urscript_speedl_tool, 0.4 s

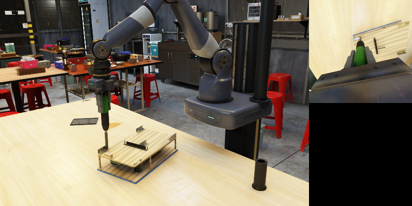R -202 329 1035, -1 100 -1, 55 1 83, 30. Base. Camera 1332, -1 29 96, 100 3 0

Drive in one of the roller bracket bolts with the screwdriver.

speedl(in_tool([0.001, -0.003, 0.002, 0.00, 0.00, 0.00]), a=5)
rq_move(255)
set_base([0.000, 0.000, 0.000])
